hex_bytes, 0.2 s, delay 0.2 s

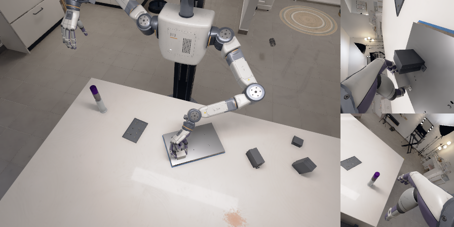R -456 615 872, 0 100 0, -29 0 -96, 96, tips 15 -12 123, 21 106 124, 4 106 125, -13 107 122, -28 104 102. L 73 976 402, 19 71 -68, 96 -1 26, 44, tips 14 -16 124, 24 -75 126, 6 -75 126, -10 -43 56, -22 -42 51. Base. Camera 1784, 2 83 56, 100 -2 0

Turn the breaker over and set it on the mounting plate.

8008008008008008000008008008008008008008008008008008008008008008008008008008008008004E08078258018007D67FF7FF7D680080181583980B810830800800800
